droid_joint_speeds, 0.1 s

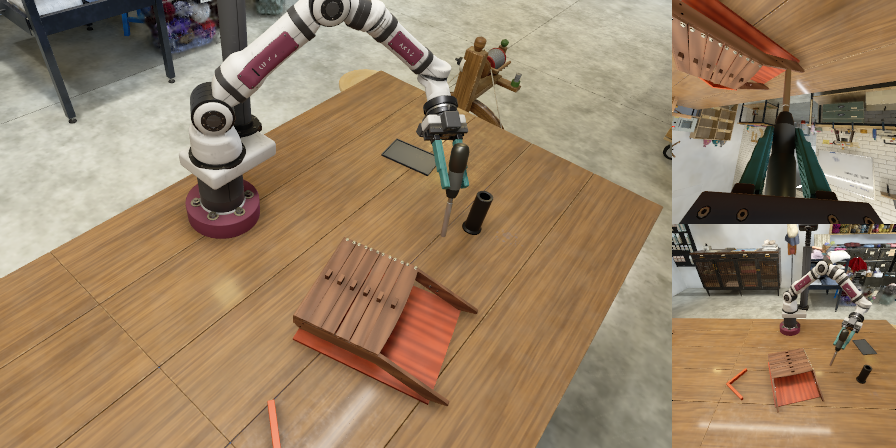R joints -54 41 87 -92 90 97, 438 235 234, 68 -56 -47, 62 79 -4, 29. Camera 682 -484 829, -41 56 -72, 75 65 8

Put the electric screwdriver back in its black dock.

[-0.09, 0.07, -0.62, 0.49, -0.41, -0.75, 1.00]
